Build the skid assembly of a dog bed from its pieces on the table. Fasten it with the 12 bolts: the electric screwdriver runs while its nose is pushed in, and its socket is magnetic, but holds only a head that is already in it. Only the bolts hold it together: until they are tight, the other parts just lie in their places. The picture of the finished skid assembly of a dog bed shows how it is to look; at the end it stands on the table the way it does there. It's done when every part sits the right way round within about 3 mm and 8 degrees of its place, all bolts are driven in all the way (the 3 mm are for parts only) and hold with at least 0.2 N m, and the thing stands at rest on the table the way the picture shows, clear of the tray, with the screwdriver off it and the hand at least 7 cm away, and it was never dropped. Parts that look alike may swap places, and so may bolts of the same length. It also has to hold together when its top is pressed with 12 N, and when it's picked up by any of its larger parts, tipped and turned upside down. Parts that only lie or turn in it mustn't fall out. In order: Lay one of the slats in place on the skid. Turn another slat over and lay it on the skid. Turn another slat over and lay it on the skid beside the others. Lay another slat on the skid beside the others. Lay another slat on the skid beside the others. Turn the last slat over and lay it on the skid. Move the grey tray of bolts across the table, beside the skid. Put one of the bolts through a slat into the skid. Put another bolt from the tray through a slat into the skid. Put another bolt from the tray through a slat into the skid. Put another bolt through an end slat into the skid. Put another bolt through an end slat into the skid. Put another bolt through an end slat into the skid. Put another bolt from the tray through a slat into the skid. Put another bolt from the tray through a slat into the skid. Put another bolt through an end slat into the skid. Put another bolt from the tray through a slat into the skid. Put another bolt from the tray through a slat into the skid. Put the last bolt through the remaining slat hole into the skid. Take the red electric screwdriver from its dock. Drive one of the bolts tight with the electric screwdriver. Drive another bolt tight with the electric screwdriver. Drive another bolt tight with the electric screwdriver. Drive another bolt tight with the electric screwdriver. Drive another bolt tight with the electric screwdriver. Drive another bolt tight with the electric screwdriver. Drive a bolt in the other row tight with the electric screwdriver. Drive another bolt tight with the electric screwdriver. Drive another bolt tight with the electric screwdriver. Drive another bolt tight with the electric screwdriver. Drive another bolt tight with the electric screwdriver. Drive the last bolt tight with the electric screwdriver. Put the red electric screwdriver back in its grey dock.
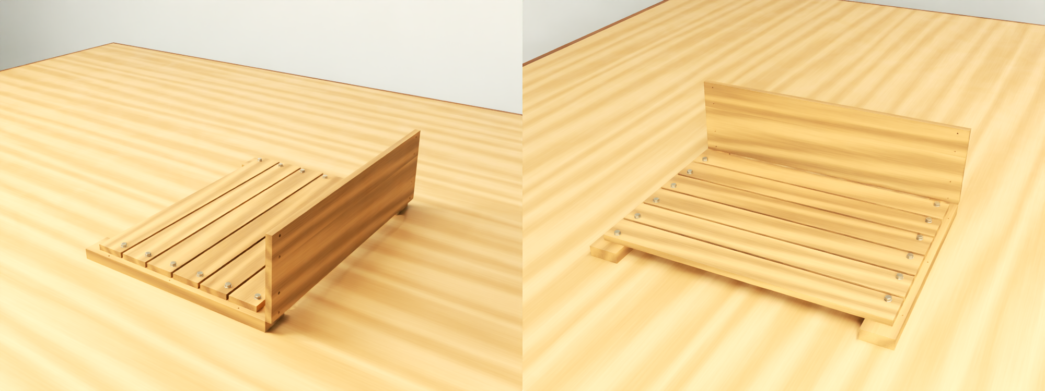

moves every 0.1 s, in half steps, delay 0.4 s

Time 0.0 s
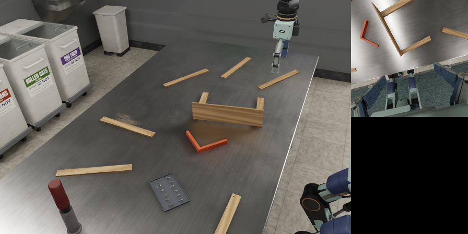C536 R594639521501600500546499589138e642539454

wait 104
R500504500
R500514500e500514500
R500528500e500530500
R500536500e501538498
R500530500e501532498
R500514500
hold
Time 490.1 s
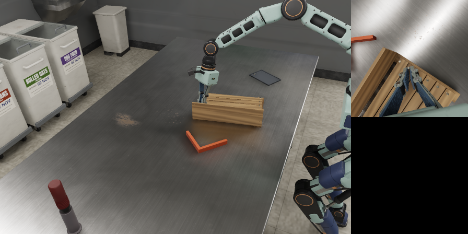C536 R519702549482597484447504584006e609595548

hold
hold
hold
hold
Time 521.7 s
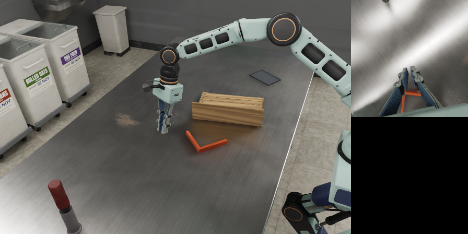C536 R478673472481597486434498575011e574582464

B500535500
B500533500
B500532500
B500530500
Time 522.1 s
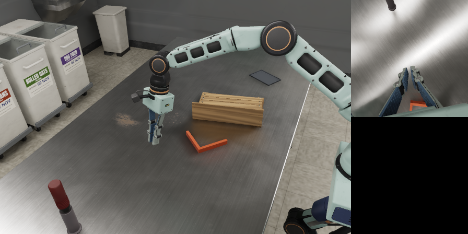C536 R469673455481597486434498575011e565582446

B500528500
B500527500
B500526500
B500524500
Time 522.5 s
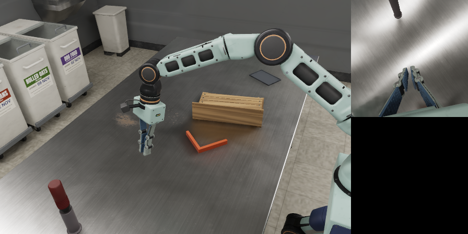C536 R463673444481597486434498575011e560582436

B500521500
B500519500
B500517500
B500515500
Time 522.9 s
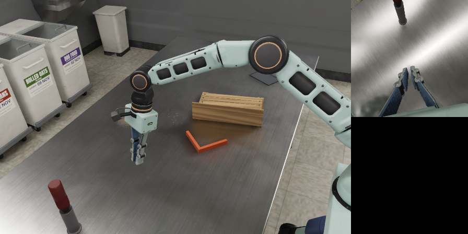C536 R457673433481597486434498575011e553582423

B500513500
B500511500
B500509500
B500506500
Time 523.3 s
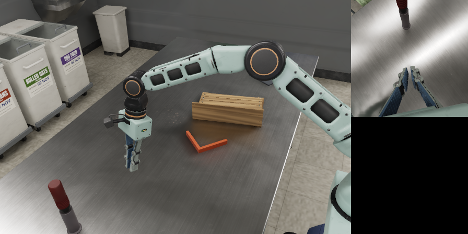C536 R454673427481597486434498575011e550582418

B500504500
hold
hold
hold
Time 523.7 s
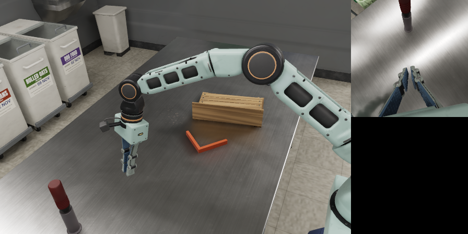C536 R452673422481597486434498575011e548582413

hold
hold
hold
hold
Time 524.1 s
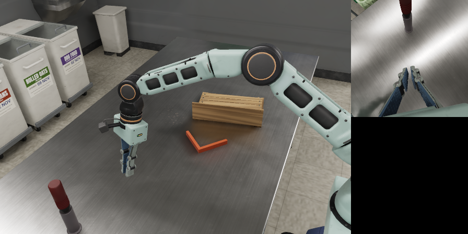C536 R452673422481597486434498575011e548582413

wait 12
R495494496499502502540
R484480486496510505540
R472466476493516508540
R460460470492522510536
R450458466491526514500
R443460462490526516500
R441460463490528516500
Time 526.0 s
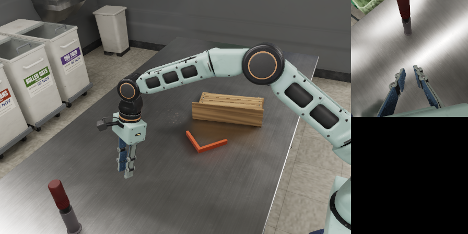C536 R450670420478596485438498578036e548581412

R442462459490530516500
R442464459492530518500
R443464458494530519500
R444468460496530520500
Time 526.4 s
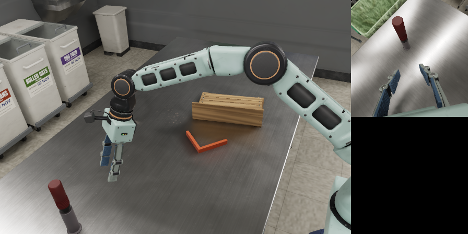C536 R439661413466592484454498589064e547579408

R445472463496528520500
R448484466497526516500
R448502472497520514500
R451522477501514511500
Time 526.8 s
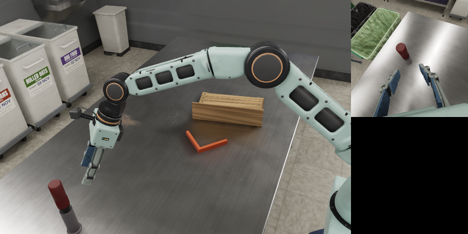C536 R426653404451586488476499597064e546576402

R456542487500510506500
R461550491
R467552497
R472544501
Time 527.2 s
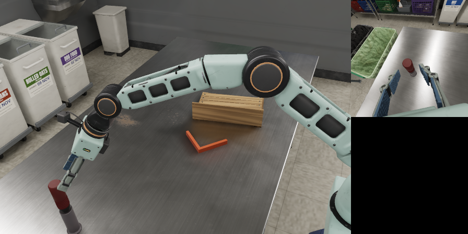C536 R415651397440580496493500600064e543576393

R479530499
R488518498
hold
hold
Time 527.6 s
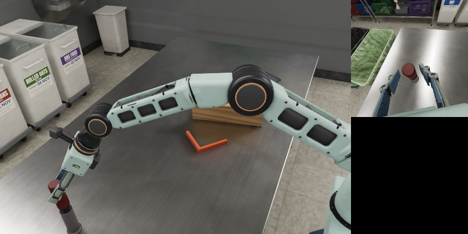C536 R406663396439579498496500600064e534588391

hold
hold
hold
hold
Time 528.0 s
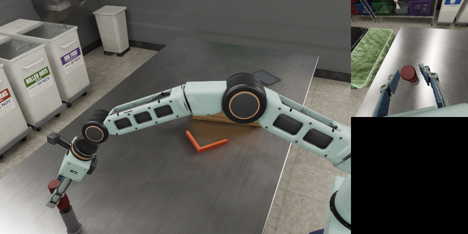C536 R405665396439579498496500600064e533590390

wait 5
R498500499500500500460
R500500500500500500460
R500500500500500500460
R500500500500500500460
R500500500500500500463
hold
hold
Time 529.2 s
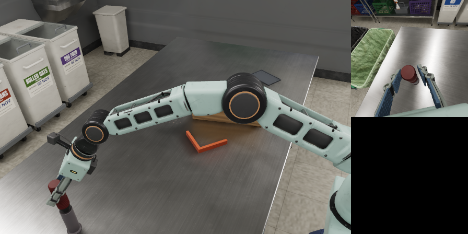C536 R405665395439579498496500600044e533590390

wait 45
R500498500
R500490500
R500476500
R501452498
R501430496
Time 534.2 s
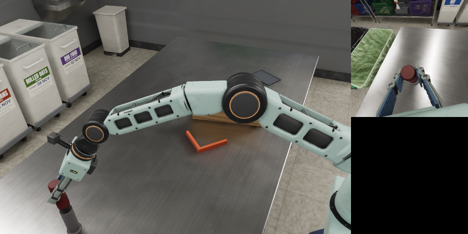C536 R405665396439579498496500600036e533590390

R503420499
R502414501
R504410501
R507410498
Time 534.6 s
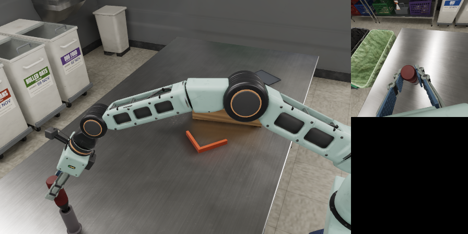C536 R405657395439579498496500600036e534587390

R511414497
R515420499
R518430497
R516446497
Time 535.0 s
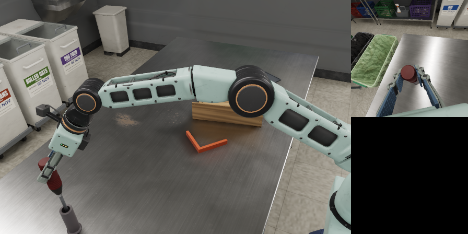C536 R406638395439579498496500600036e536584388

R509468497
hold
hold
hold
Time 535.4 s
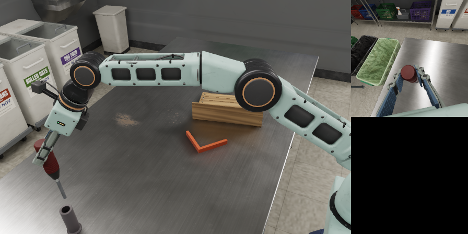C536 R408625395439579498496500600036e538581387

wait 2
B500498500
B500493500
B500486500
B500480500
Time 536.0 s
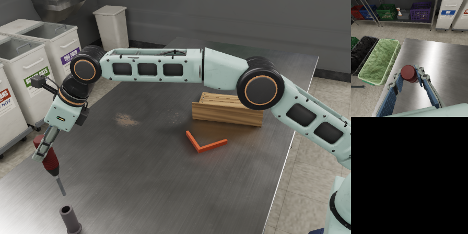C536 R409623395439579498496500600036e539579387

B500475500
B500471500
B500467500
B500465499
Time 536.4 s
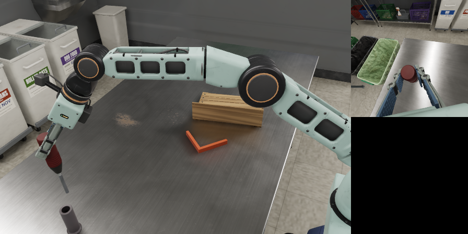C536 R411623398439579498496500600036e540579390

B499465499
B499466500
B500468500
B500470500
